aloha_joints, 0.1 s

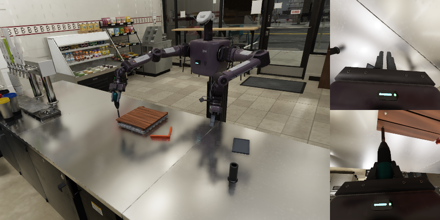R joints 93 15 -129 21 -33 40 98, 814 -257 203, 50 28 -82, -50 87 -1, 36. L joints 103 70 -120 102 -57 -13 -110, 523 390 114, 33 8 -94, -71 -64 -30, 9. Torso joints 717. Base. Camera 1479 1051 751, -60 -68 -42, -73 68 -6
[1.801, 1.220, -2.097, 1.774, -1.002, -0.223, -1.926, 0.08, 1.618, 0.256, -2.244, 0.360, -0.577, 0.698, 1.704, 0.33, 0.717, 0.000, 0.000, 0.000]

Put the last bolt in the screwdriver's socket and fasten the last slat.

[1.801, 1.221, -2.097, 1.774, -1.002, -0.222, -1.926, 0.09, 1.621, 0.259, -2.238, 0.371, -0.580, 0.690, 1.701, 0.24, 0.717, 0.000, 0.000, 0.000]
